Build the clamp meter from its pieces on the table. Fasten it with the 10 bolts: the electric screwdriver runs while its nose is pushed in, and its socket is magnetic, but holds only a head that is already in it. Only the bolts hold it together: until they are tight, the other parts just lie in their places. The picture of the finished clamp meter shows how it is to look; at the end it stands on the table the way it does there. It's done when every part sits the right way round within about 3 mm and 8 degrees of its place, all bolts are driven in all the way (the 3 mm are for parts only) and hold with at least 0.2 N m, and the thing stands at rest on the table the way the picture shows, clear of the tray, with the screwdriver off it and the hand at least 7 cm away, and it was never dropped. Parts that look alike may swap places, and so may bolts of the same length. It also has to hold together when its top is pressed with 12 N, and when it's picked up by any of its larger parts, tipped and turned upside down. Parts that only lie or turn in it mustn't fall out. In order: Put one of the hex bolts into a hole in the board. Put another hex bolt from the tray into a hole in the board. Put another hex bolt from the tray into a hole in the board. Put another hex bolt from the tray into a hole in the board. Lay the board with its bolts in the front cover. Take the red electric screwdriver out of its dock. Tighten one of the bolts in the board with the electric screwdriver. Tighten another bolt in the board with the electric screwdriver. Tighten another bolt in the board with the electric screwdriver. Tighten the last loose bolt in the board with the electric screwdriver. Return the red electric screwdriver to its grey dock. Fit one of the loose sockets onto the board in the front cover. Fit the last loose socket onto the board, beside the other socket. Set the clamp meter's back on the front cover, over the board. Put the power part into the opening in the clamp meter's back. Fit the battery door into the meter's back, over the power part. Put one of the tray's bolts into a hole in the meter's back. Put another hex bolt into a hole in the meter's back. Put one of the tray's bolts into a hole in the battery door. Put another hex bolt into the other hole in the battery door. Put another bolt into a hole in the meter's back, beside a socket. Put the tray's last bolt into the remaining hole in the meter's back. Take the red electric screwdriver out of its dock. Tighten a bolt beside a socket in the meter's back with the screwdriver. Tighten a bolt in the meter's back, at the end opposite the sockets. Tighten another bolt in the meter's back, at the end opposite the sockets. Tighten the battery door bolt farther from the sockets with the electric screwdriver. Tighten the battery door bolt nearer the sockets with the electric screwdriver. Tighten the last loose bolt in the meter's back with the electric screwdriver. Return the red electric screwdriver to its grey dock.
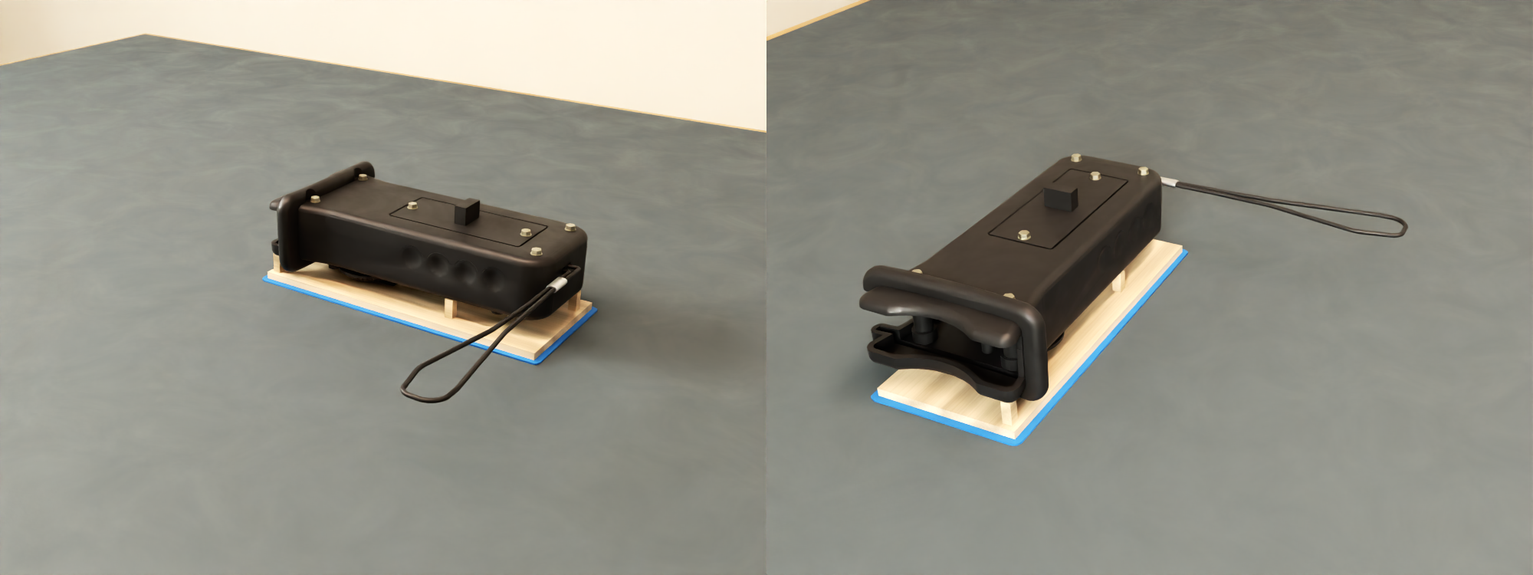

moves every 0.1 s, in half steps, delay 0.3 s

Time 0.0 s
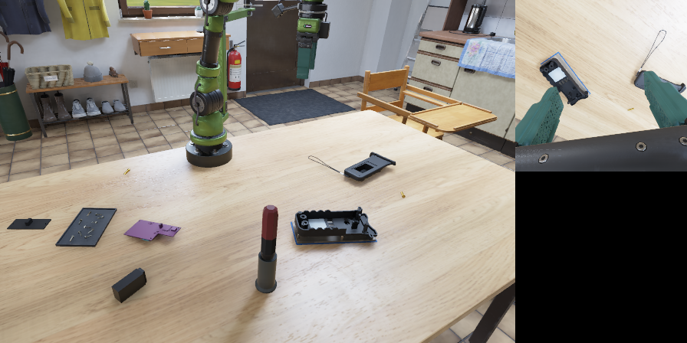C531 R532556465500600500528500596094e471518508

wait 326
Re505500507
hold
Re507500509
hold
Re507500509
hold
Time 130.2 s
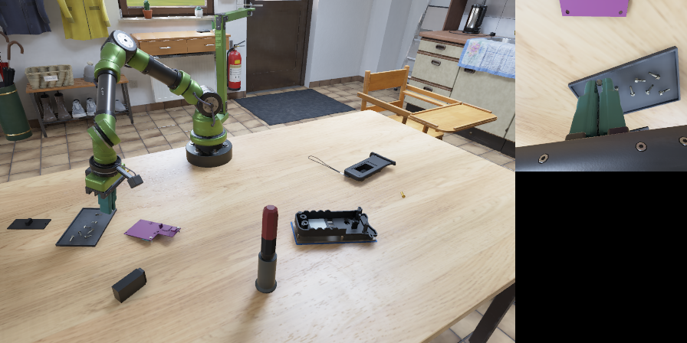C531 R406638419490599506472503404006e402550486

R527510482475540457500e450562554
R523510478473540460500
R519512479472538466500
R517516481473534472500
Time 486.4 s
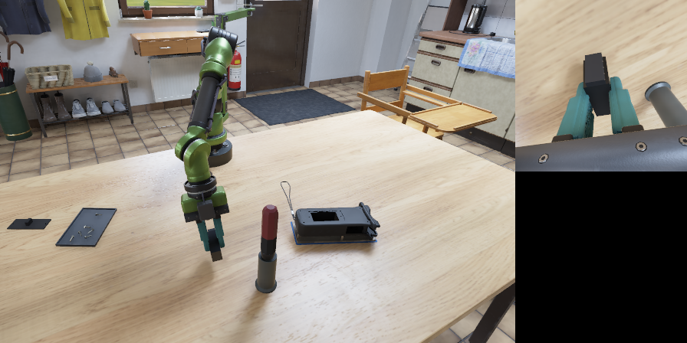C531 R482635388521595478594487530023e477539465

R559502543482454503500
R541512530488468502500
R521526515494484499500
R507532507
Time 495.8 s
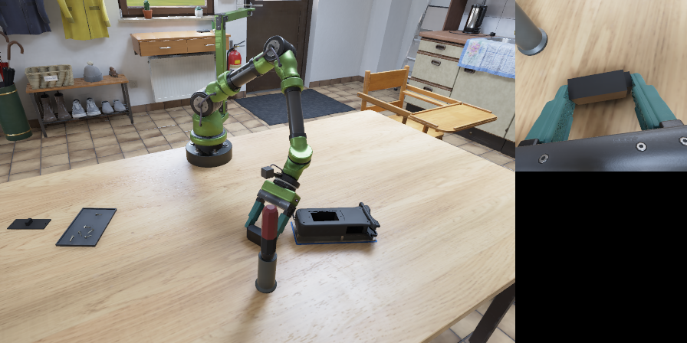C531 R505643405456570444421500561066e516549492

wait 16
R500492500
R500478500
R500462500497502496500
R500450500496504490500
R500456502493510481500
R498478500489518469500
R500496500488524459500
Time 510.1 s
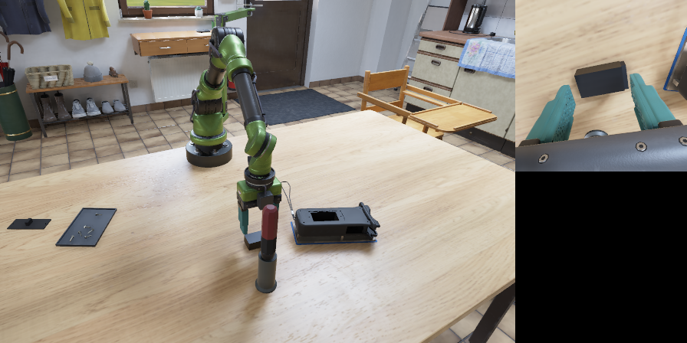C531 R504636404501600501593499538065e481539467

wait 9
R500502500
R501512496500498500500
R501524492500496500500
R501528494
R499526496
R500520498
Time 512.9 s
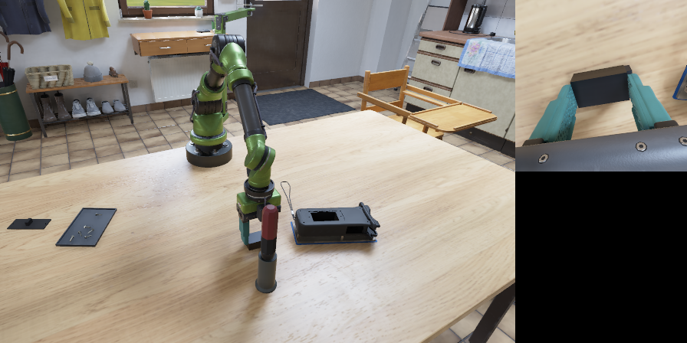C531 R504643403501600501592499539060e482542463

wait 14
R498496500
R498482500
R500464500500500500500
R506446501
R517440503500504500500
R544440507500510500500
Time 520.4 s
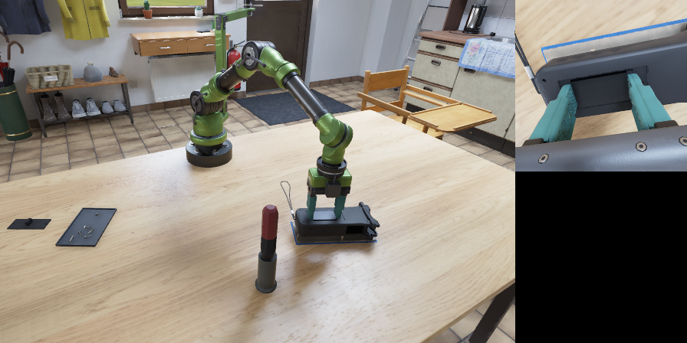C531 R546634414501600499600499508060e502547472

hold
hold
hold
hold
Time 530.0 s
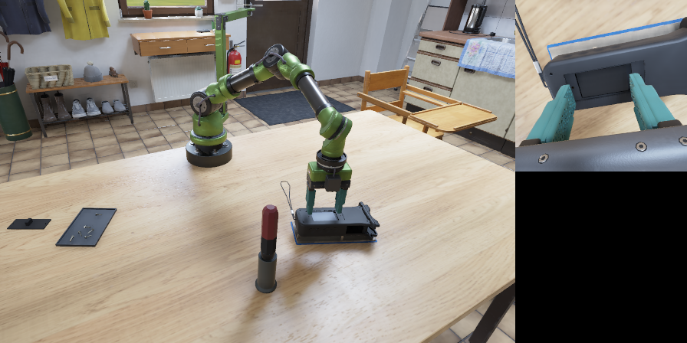C531 R543628415502600500600498509064e516552485

R407462517
R408460519500496502500
R408462519500494500500
R410464520
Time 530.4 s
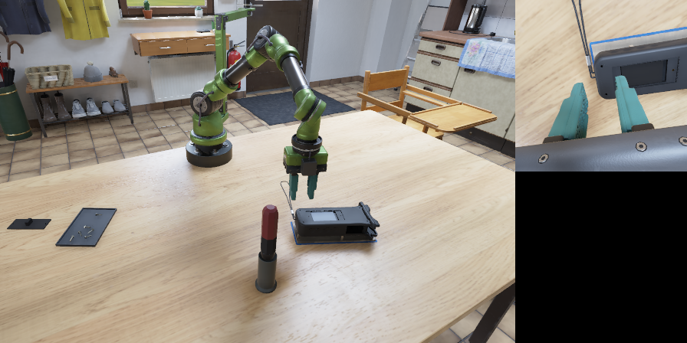C531 R526619418502600500599498512032e507539490

R408466521502496502500
R408466521502494502500
R406464521500496502500
R407460525500496502500e442468529
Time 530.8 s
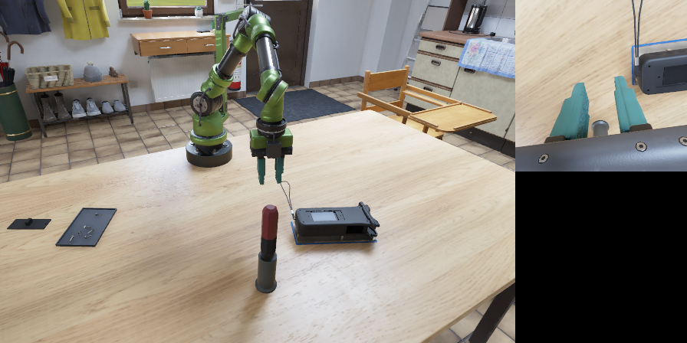C531 R508612422503600500599498515032e498531494

R410460532502496502500
R413460538502496502500
R415460540500496502500
R415462540500496502500
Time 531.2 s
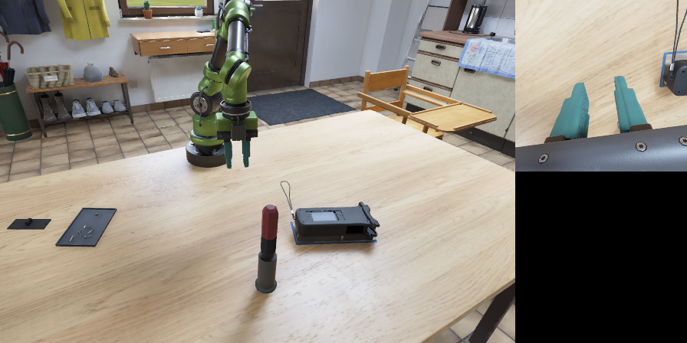C531 R487604427502600500598498518032e484523500

R411464538502494502500
R406470533502492502500
R402480523502488502500
R401492514502482502500
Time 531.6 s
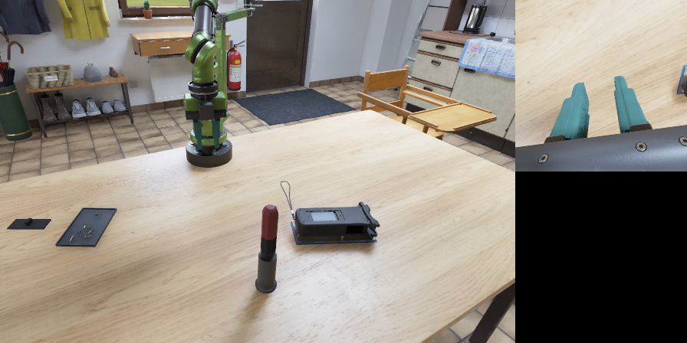C531 R468595436502600501598498522032e462517509

R403504499502478502500e481504497
R409512486502476502500
R418518479503476504500e475508470
R426522477503476504500
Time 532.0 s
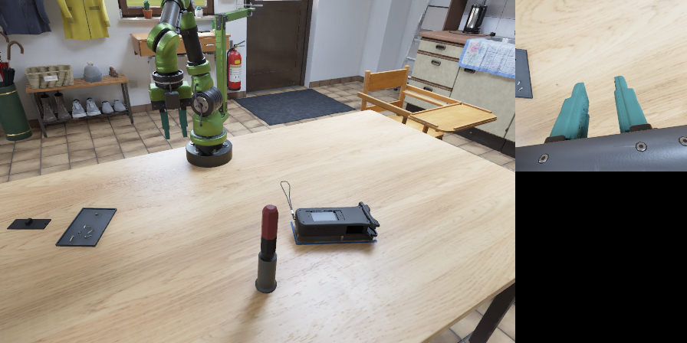C531 R447592440502600502594498533032e443518515

R425530473503472504500
R420536466503470504500
R415538463503470504500
R414538465503468504500
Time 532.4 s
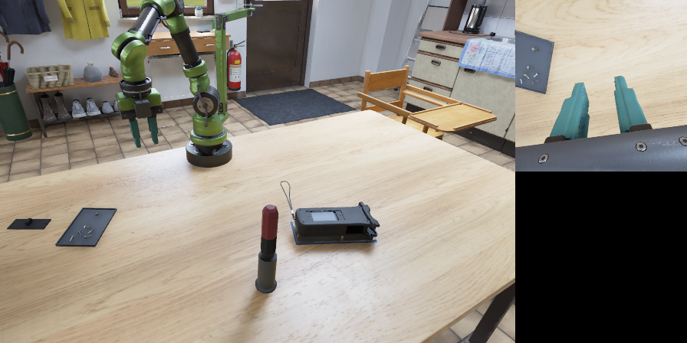C531 R429597435500600505586498551032e436520509

R412536469503466504500
R409538472503466504500
R407538474501464504500
R406534478501462504500
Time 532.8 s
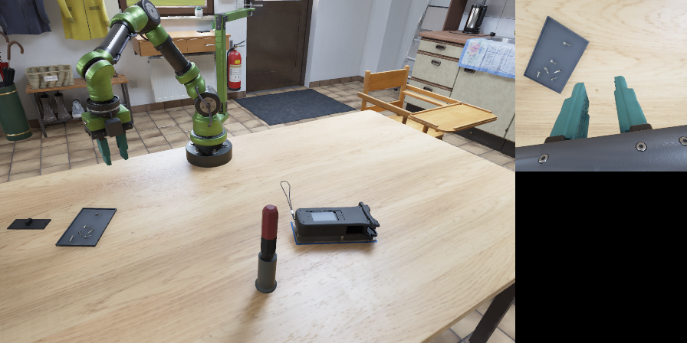C531 R408607427496600507569497573032e416531498

R404534481501464506500
R406536480501464506500
R406536480499462504500
R404538483499462504500
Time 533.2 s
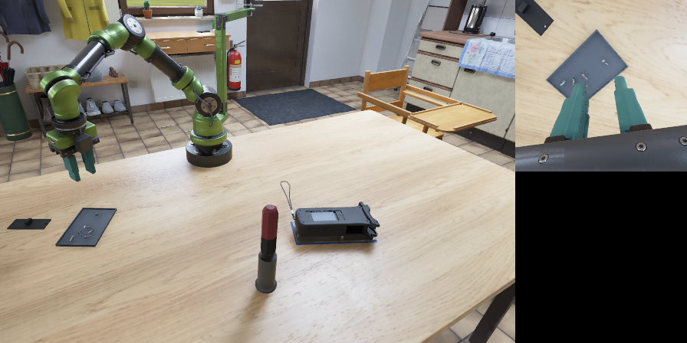C531 R390614423492599508549497587032e409538494

R404538483499462506500
R404538481499462506500
R412542481499466506500
R433546486499472504500
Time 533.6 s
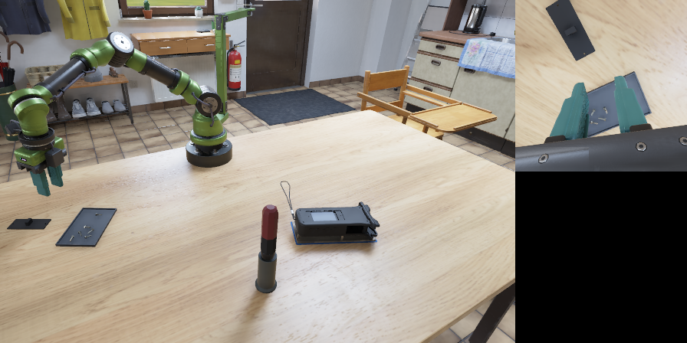C531 R369623419487599505522498598032e401549489

R456544493498482502500
R479540497498492502500
R492528499
hold
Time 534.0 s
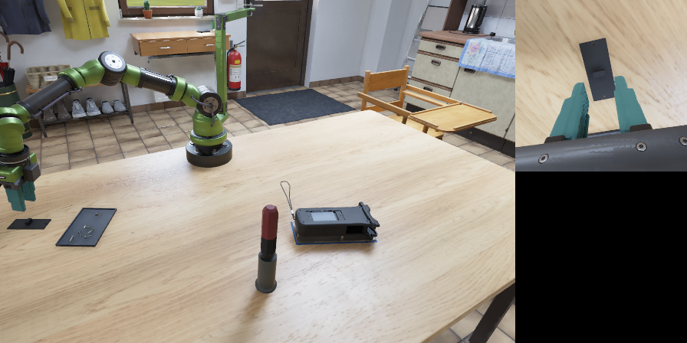C531 R353633415484599502498498600032e396561483

hold
hold
hold
hold
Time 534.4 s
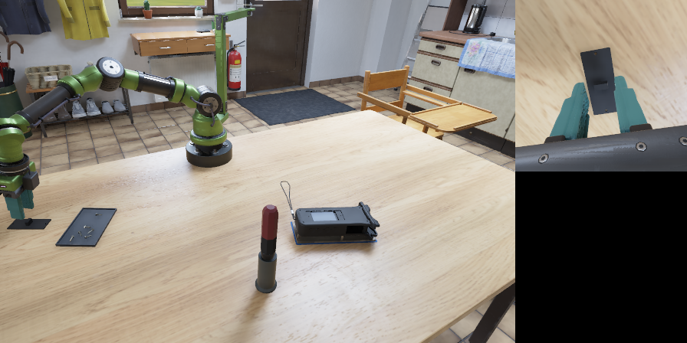C531 R351638415483598501496498600032e394565483

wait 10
R500504500500500498500
R502508500499500492500
R504510499499500484500
R504514499501500480500
R504518499501500480500
R502524502502500486500
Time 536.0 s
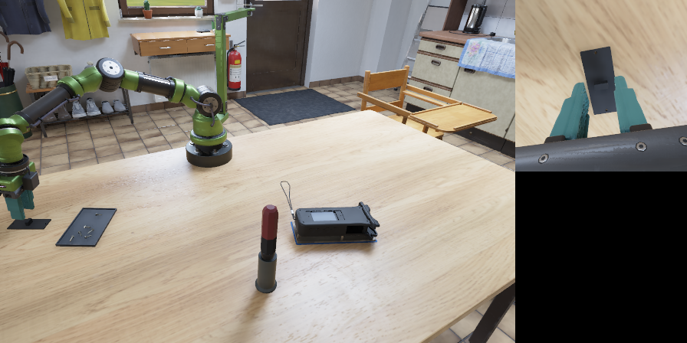C531 R351639415485599501496499600032e394566483

R502526502501500492500
R500524500
R498516498
R500508498
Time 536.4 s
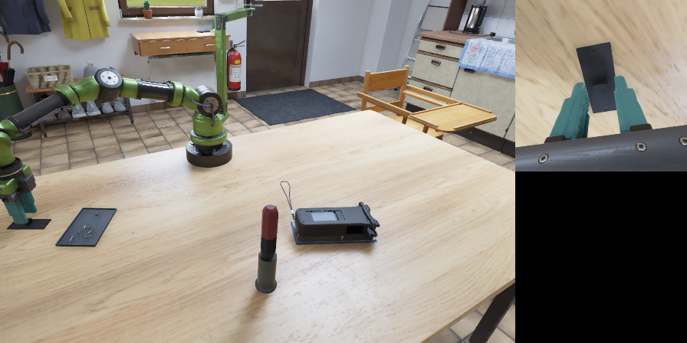C531 R352643415499600502496498600032e393573480

hold
hold
R500500500500500500468
hold
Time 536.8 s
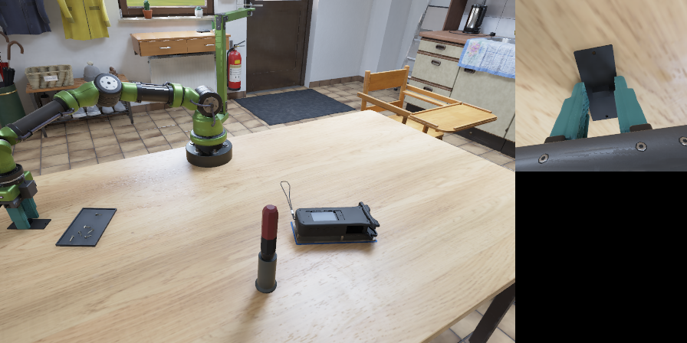C531 R352647415501600501496499600032e393575479

hold
hold
hold
hold
hold
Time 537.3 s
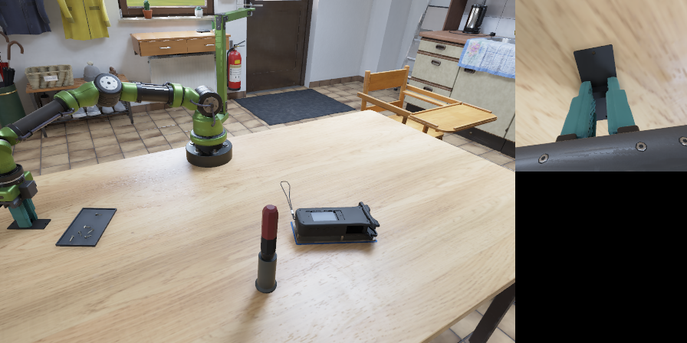C531 R352647415501600502496498600017e393575479

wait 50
Re505492495
hold
R500490502e507486495
R500474502
R506456501
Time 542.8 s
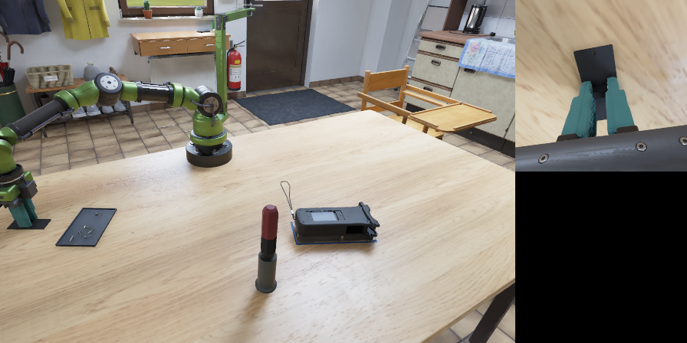C531 R352647415500600502496499600017e393574478

R516446501500502500500
R539444504500504500500
R568448510500506500500
R583454513502508500500
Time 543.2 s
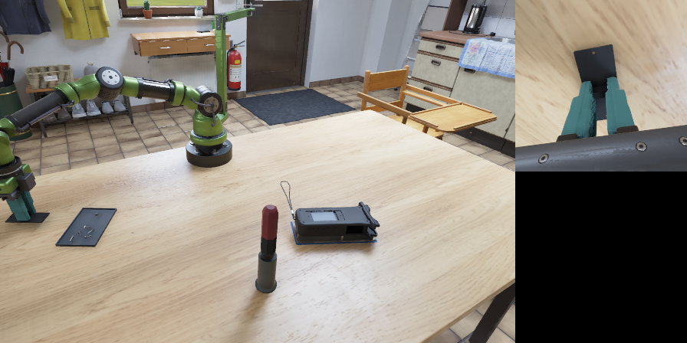C531 R354638415500600501497499600017e395568479

R587458515502510498500
R588460517500510498500
R588462517500508498500
R588462517502508500500
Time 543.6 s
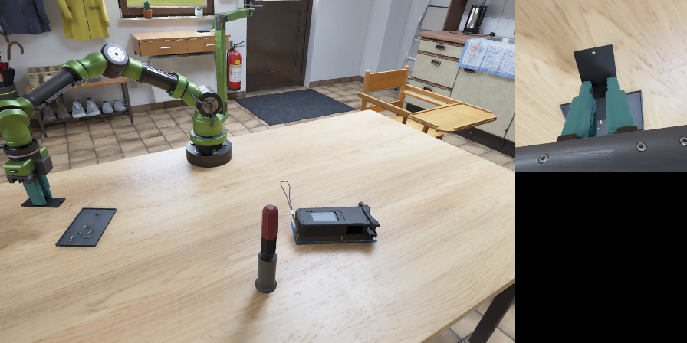C531 R368629417500600502501498600017e398556486

R590460516502508500500e542446522
R589458514500508498500
R587460515500508498500
R588460519500508498500
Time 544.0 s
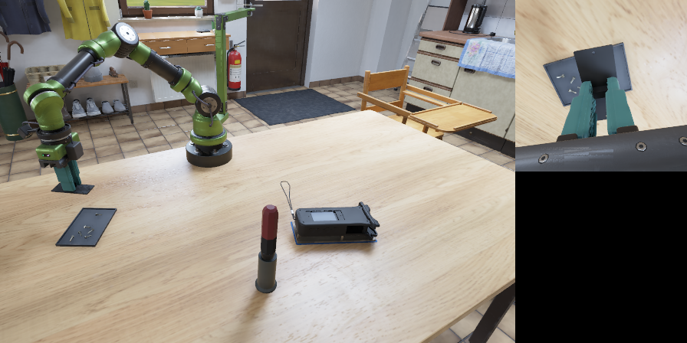C531 R387620421500600502508498600017e404543493

R586458521500508500500
R585456525502508500500
R584454533502508498500
R585452537500508498500e577456539
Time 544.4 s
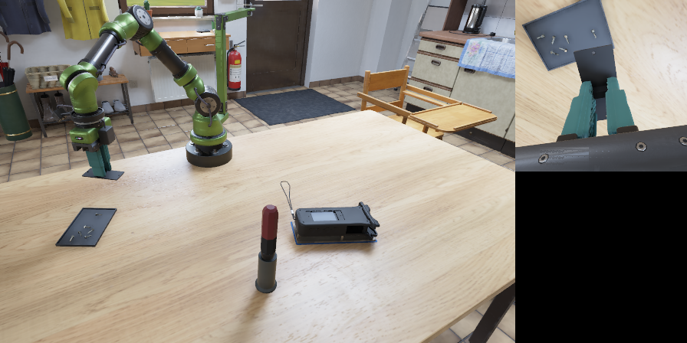C531 R407611425500600501514499599017e414533498

R585452537500506500500
R574460533502506500500
R560472523
R553478518500502498500
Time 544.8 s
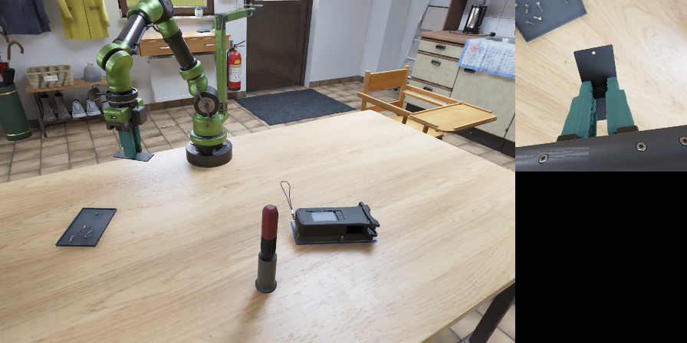C531 R426600433500600501520499598017e428523506

R555480516500502498500
R571482513500502500500
R590484506
R597494497
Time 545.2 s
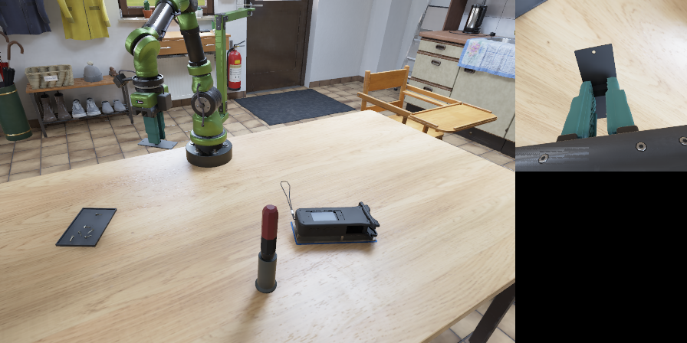C531 R439594438500600501523499597017e446518512

R597508485502496498500
R593518473500494498500
R587526464500492500500
R585530460500492500500
